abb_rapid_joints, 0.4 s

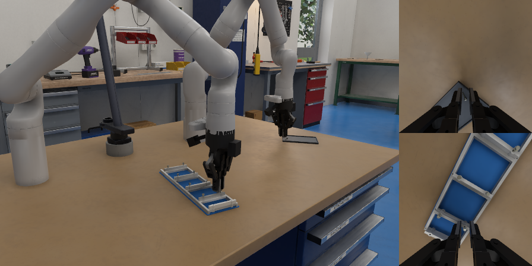R joints 39 50 6 78 -6 52 -16, 519 8 51, 0 -1 -100, -28 96 0, 15. L joints -32 34 20 123 -24 23 -7, 310 612 44, 1 7 -100, -98 21 0, 13. Camera 1093 -584 408, -71 65 -26, 67 74 1
T_ROB_R: MoveAbsJ [39.4,50.4,5.9,77.8,-5.5,52.4,-16.3], vmax, fine, tool0;
T_ROB_R: g_MoveTo 15.0;
T_ROB_L: MoveAbsJ [-32.4,33.9,19.8,123.3,-23.7,22.7,-7.5], vmax, fine, tool0;
T_ROB_L: g_MoveTo 13.0;

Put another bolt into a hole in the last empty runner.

T_ROB_R: MoveAbsJ [35.1,50.4,-1.5,78.0,1.9,51.8,7.2], vmax, fine, tool0;
